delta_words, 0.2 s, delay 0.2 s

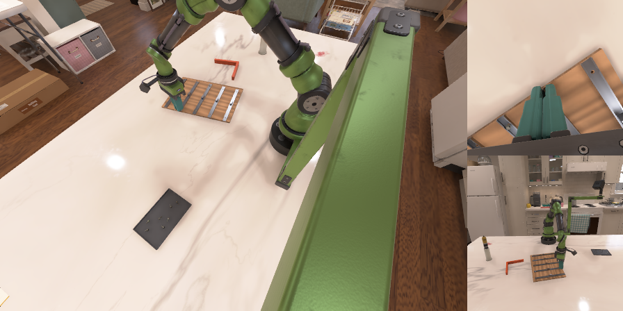R -231 505 530, -1 100 -1, -73 0 68, 5. Camera 530, 0 87 50, 100 0 0

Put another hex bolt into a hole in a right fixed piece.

R left 3 down 3 away 6 cw 36 close 1
